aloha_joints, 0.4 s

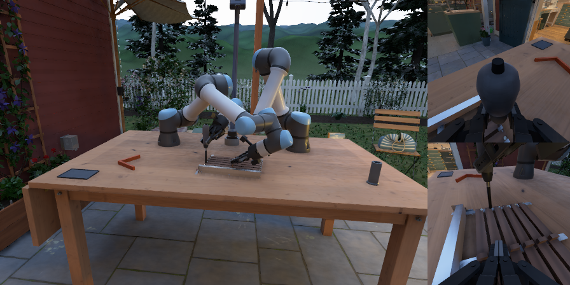R joints 45 57 54 55 110 -13, 441 33 47, -32 -79 -53, -93 37 1, 0. L joints 48 27 125 207 99 6, 405 -115 139, 65 -49 -57, -60 -80 0, 29. Camera 1563 51 470, -95 -11 -28, -12 99 1
[0.846, 0.475, 2.182, 3.609, 1.725, 0.113, 0.34, 0.783, 0.990, 0.948, 0.963, 1.916, -0.228, 0.00]

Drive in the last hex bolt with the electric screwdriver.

[0.785, 0.472, 2.213, 3.690, 1.638, 0.136, 0.00, 0.782, 0.989, 0.960, 0.977, 1.914, -0.230, 0.00]
